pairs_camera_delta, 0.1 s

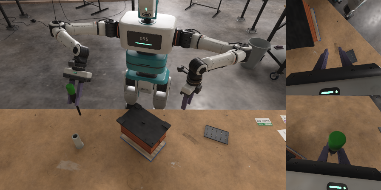R -354 38 907, -20 97 11, -96 -21 18, 30. L 234 52 965, -2 69 73, 64 -55 54, 42. Base. Camera 1767, 2 -69 -72

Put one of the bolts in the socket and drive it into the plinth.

R: position x=+14 y=-42 z=+14 rotation rx=+0.3 ry=+0.0 rz=-0.1 grip=-29 | L: position x=+0 y=+0 z=+0 rotation rx=-0.1 ry=+0.0 rz=+0.0 | base forward=+0 left=+0 turn_left=+0.0
